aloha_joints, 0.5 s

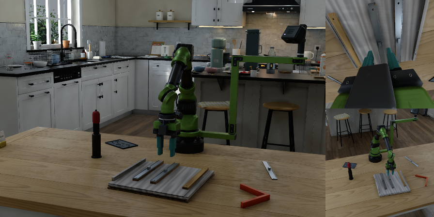R joints -9 28 -6 97 -15 64 -10, 439 36 867, 0 0 -100, -8 -100 0, 40. Camera 1947 514 1327, -93 -31 -18, -31 95 2
[-0.165, 0.483, -0.100, 1.692, -0.258, 1.125, -0.178, 0.42]

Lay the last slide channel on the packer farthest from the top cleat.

[-0.167, 0.475, -0.101, 1.685, -0.266, 1.145, -0.182, 0.42]
